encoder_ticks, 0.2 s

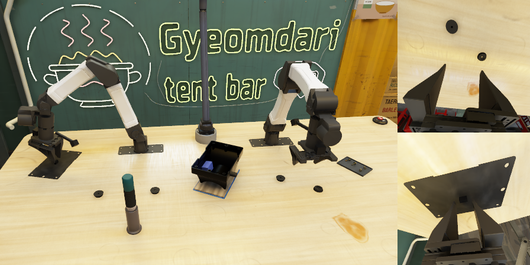R joints -79 17 106 45 95 28, 133 -641 29, -4 -22 -97, 96 -29 3, 36. L joints 1 24 74 80 90 0, 400 296 126, 3 0 -100, 0 100 0, 75. Camera 1266 -185 761, -86 10 -49, 12 99 1
1149,2236,3254,2561,3124,2362,36,2056,2319,2892,2964,3075,2054,75

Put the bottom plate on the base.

1147,2259,3244,2561,3124,2362,36,2056,2319,2892,2964,3075,2054,75
